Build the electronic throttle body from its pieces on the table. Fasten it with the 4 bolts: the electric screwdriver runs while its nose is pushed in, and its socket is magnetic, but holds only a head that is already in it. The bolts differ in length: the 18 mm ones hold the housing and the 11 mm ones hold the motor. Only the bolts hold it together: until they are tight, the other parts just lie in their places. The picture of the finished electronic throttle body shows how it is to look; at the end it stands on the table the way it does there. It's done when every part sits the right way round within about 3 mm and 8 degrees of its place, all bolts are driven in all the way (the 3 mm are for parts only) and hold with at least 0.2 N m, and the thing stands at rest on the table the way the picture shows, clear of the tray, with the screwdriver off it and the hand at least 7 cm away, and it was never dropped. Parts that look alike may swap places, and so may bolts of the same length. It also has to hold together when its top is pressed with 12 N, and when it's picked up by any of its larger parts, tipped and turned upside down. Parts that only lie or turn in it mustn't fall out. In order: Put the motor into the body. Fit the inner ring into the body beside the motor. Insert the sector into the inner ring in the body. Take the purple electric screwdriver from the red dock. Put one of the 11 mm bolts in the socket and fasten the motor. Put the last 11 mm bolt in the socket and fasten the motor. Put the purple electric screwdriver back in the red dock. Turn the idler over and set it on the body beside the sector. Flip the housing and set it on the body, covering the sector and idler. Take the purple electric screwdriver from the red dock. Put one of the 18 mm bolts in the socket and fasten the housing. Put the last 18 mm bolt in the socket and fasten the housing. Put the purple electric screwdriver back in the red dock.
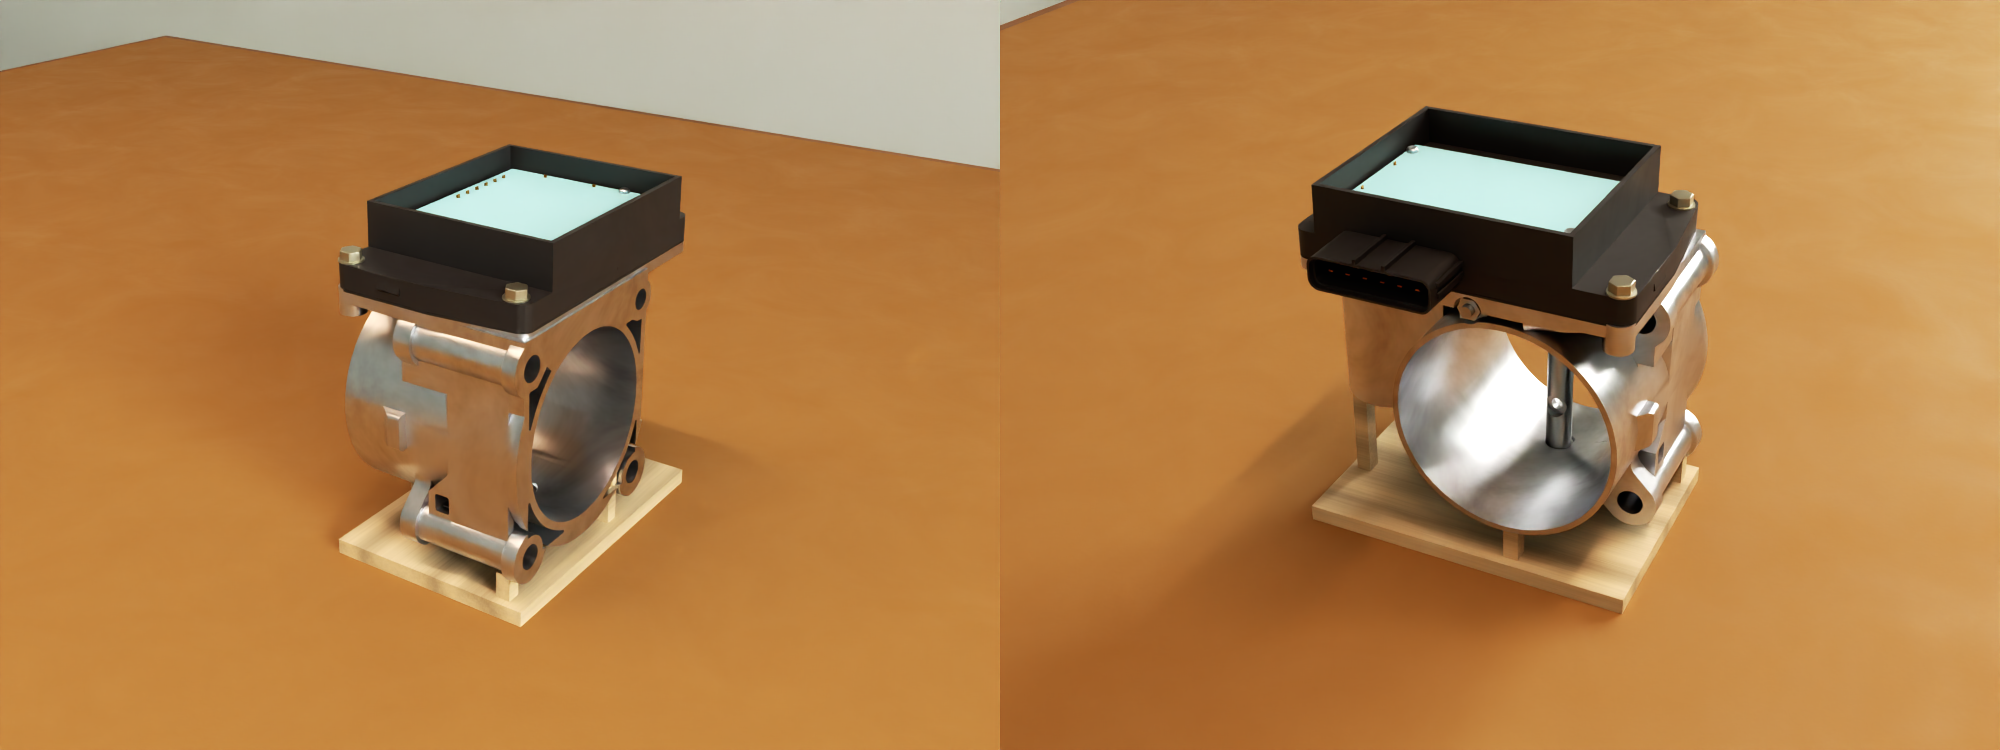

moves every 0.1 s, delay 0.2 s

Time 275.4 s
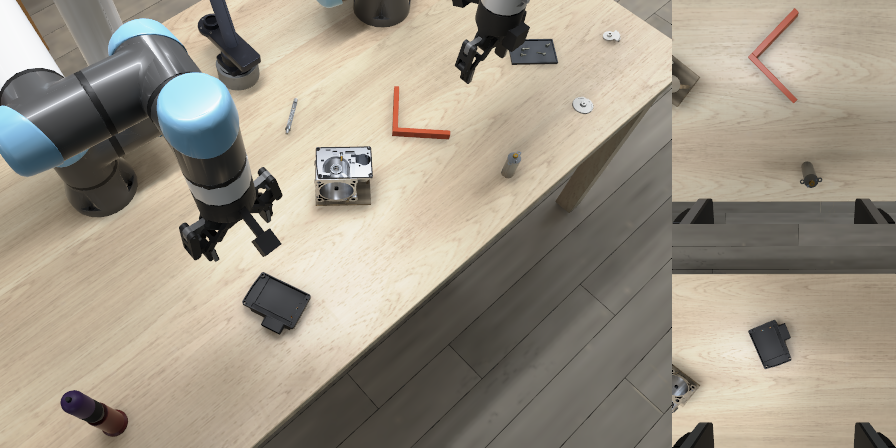C562 R467693348500600501426501433085 L567716448500600500574500567086

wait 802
L501501499500501500500
L504505498500504500500
L509511496500509500500
L517517492500515500500
L524523489500520500460
L529529489500523500460
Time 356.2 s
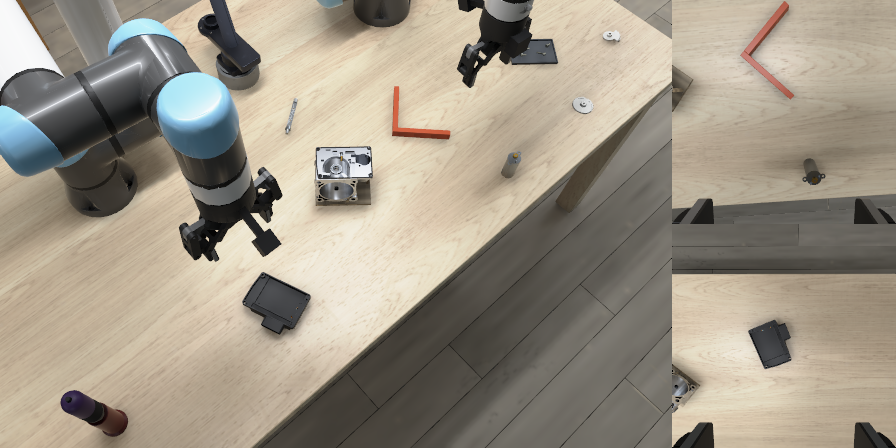C562 R467693348500600501426501433085 L570719447500600500581500559086

L531532488499526500460
L530535488499526499461
L526537489500525499500
L523539490500524499500
L520540491499522499500
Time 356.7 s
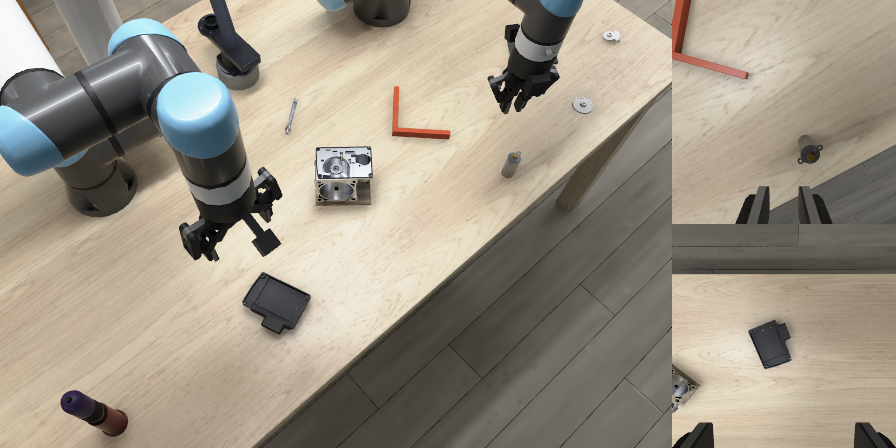C562 R467693348500600501426501433085 L585735441500600500598500521022

L515536493499518499500
L510527495499512499500
L506518498499507499500
L503509500
L501504500
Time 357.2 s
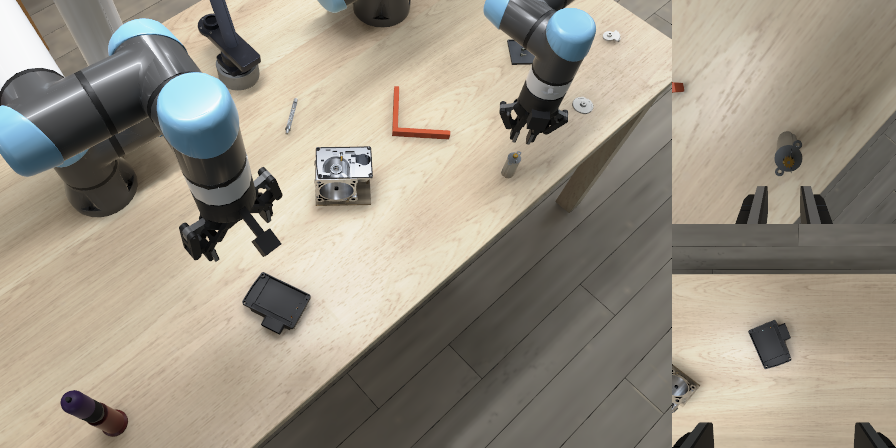C562 R467693348500600501426501433085 L595755437500600500599500483022

L500501500500500500500
hold
hold
hold
hold
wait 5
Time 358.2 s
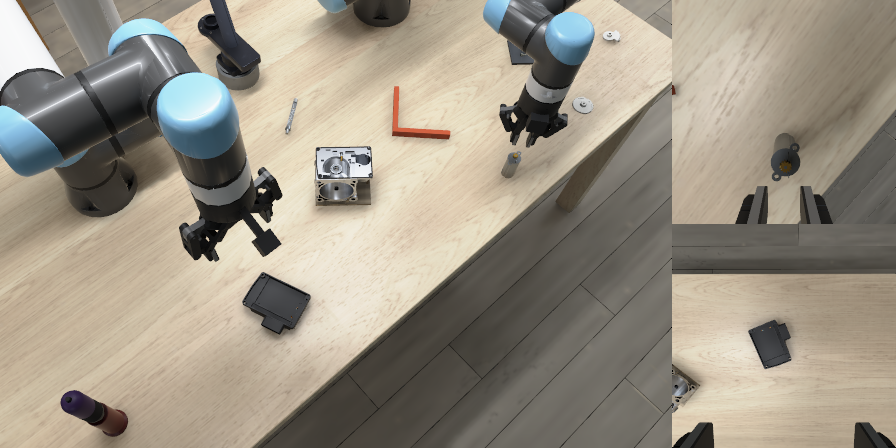C562 R467693348500600501426501433085 L595757437500600500598500482022

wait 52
L500501500
L500506500
L501513500
L502520500
L502523500500499500500
L501521500
L500516501
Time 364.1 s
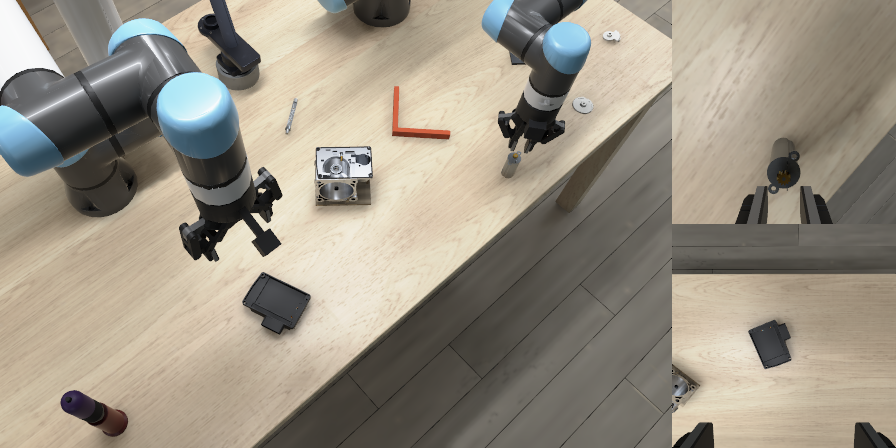C562 R467693348500600501426501433085 L595762437500600500598500482022

L500512501
L500507500
hold
hold
L500500500500500500478
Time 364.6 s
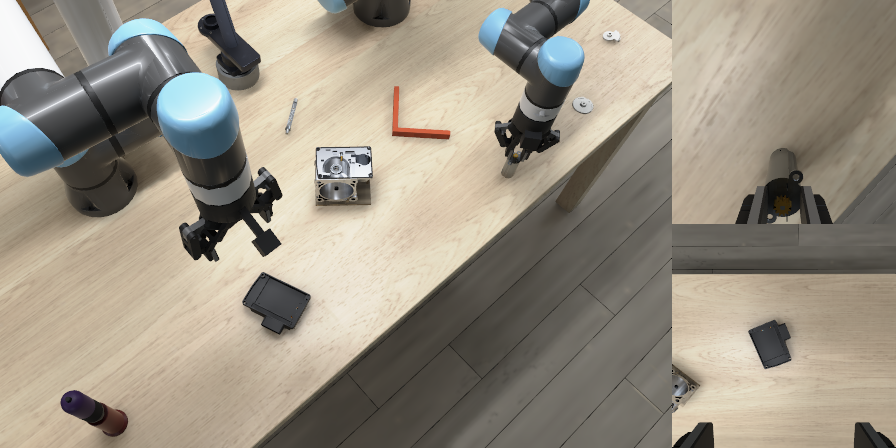C562 R467693348500600501426501433085 L596770437500600500599500483022

hold
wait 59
L501499500
L501496500
L499490500
L495481500
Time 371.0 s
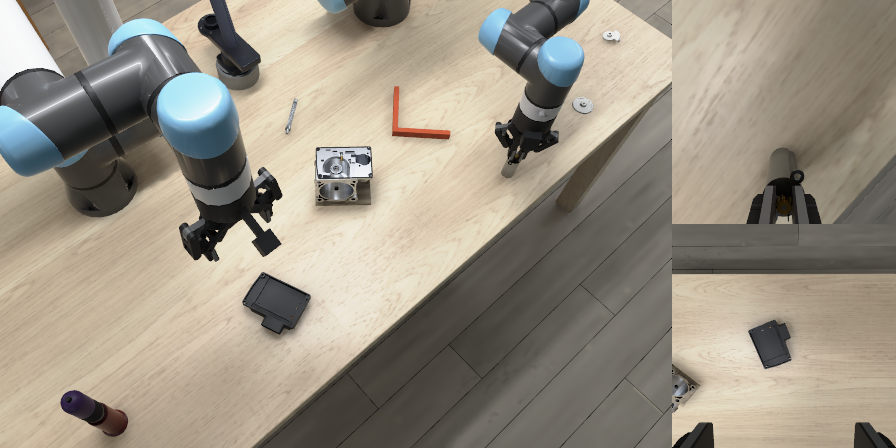C562 R467693348500600501426501433085 L596770437500600500599500483011

L489473500500499499500
L480469499500498498500
L471469498500497498500
L464469497500497497500
L461471496500497497500
